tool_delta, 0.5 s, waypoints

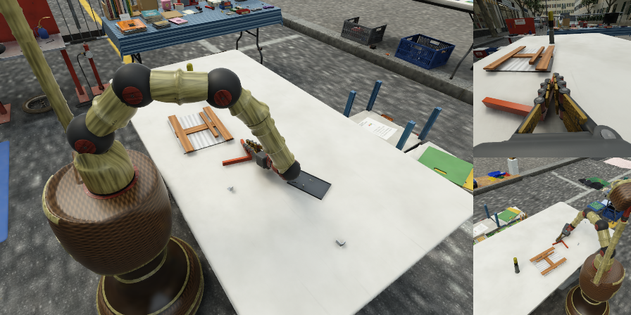R 45 781 931, -52 26 81, 84 0 54, 6. Base. Camera 814, 0 68 74, 100 1 0

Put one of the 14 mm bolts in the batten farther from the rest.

R560416597500437500494 B500500500
